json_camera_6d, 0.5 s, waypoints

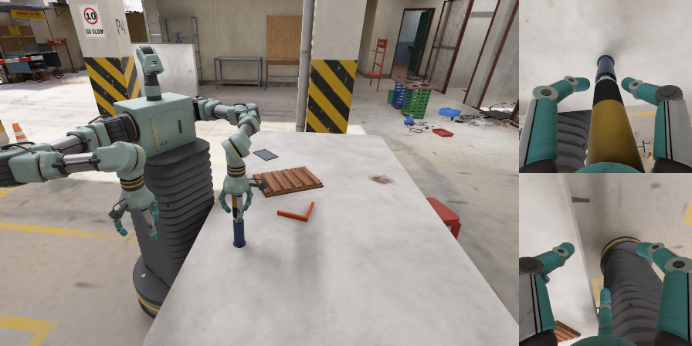R -353 168 827, 0 88 47, -73 -32 60, 96, tips 0 -56 147, 48 28 147, -49 28 147. L -76 133 940, -1 88 47, 25 46 -85, 50, tips 0 34 146, 29 -17 145, -28 -16 146. Base. Camera 702, 0 -88 -47
{"right": {"position": [-0.353, 0.168, 0.827], "rotation": [-0.679, 0.346, -0.648, -0.734, -0.322, 0.597], "gripper": 0.096, "thumb": [0.000, -0.056, 0.147], "index": [0.048, 0.028, 0.147], "middle": [-0.049, 0.028, 0.147]}, "left": {"position": [-0.076, 0.133, 0.940], "rotation": [0.968, -0.110, 0.225, 0.250, 0.455, -0.855], "gripper": 0.050, "thumb": [0.000, 0.034, 0.146], "index": [0.029, -0.017, 0.145], "middle": [-0.028, -0.016, 0.146]}, "base": [0.000, 0.000, 0.000]}

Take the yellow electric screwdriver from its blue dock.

{"right": {"position": [-0.353, 0.168, 0.826], "rotation": [-0.678, 0.347, -0.648, -0.735, -0.322, 0.597], "gripper": 0.096, "thumb": [0.000, -0.056, 0.147], "index": [0.049, 0.028, 0.147], "middle": [-0.049, 0.028, 0.147]}, "left": {"position": [-0.076, 0.143, 0.946], "rotation": [0.967, -0.119, 0.223, 0.253, 0.452, -0.855], "gripper": 0.064, "thumb": [0.000, 0.039, 0.148], "index": [0.035, -0.020, 0.147], "middle": [-0.035, -0.020, 0.147]}, "base": [0.000, 0.000, -0.001]}
